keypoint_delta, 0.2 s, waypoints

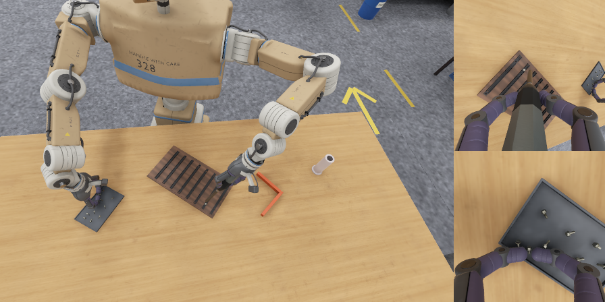R -372 874 276, 11 99 7, 12 6 -99, 5, tips 0 -11 130, 0 11 131. L 78 703 274, -39 91 -13, -86 -41 -28, 23, tips 0 19 145, 0 -21 146. Base. Camera 1637, 11 86 49, 99 -12 0

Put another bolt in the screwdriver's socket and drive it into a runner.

R500501500499500504500500495t500498502i500500500 L500499500512506505488494497t500478490i500535482 B500499500
